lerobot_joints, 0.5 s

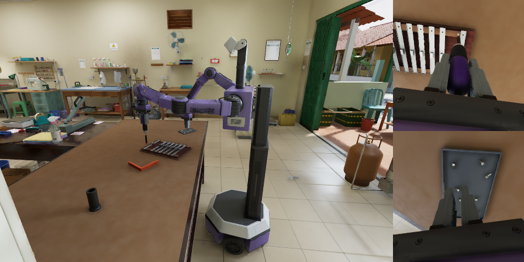R joints 130 -2 2 96 11 -41 122, 517 -224 52, -2 1 -100, 94 -33 -2, 14. L joints 93 30 99 56 -50 -124 -34, 646 251 220, 0 -1 -100, 98 -21 0, 30. Torso joints 701. Base. Camera -64 1325 581, 29 -90 -33, -95 -30 0
{"right_j1.pos": 130.4, "right_j2.pos": -2.0, "right_j3.pos": 1.7, "right_j4.pos": 96.4, "right_j5.pos": 11.3, "right_j6.pos": -40.8, "right_j7.pos": 122.1, "right_grip.pos": 15, "left_j1.pos": 92.8, "left_j2.pos": 30.1, "left_j3.pos": 98.9, "left_j4.pos": 55.7, "left_j5.pos": -50.5, "left_j6.pos": -123.9, "left_j7.pos": -33.8, "left_grip.pos": 32, "t1.pos": 701.1, "forward.pos": 0.0, "left.pos": 0.0, "turn_left.pos": 0.0}

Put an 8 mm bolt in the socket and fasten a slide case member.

{"right_j1.pos": 125.1, "right_j2.pos": -15.1, "right_j3.pos": -1.6, "right_j4.pos": 90.5, "right_j5.pos": 16.0, "right_j6.pos": -47.2, "right_j7.pos": 139.0, "right_grip.pos": 15, "left_j1.pos": 93.4, "left_j2.pos": 30.1, "left_j3.pos": 98.7, "left_j4.pos": 55.6, "left_j5.pos": -49.8, "left_j6.pos": -124.5, "left_j7.pos": -33.5, "left_grip.pos": 0, "t1.pos": 701.2, "forward.pos": 0.0, "left.pos": 0.0, "turn_left.pos": 0.0}
